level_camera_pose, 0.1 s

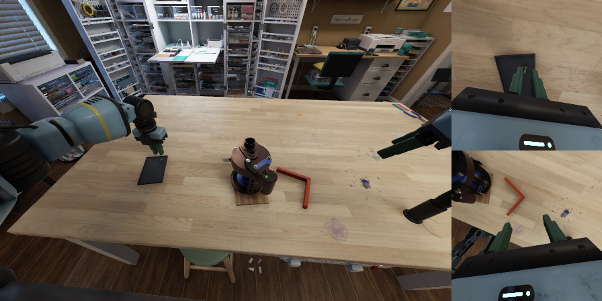R 400 247 261, -19 93 32, 86 0 51, 64. L -291 460 460, 0 100 0, 99 0 -17, 17. Base. Head 4 45. Camera 519, 0 70 71, 100 0 0
R600562315481593532586500551064 L427615365500600500599500483017 B500500500 E500500

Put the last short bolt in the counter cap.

L427616365
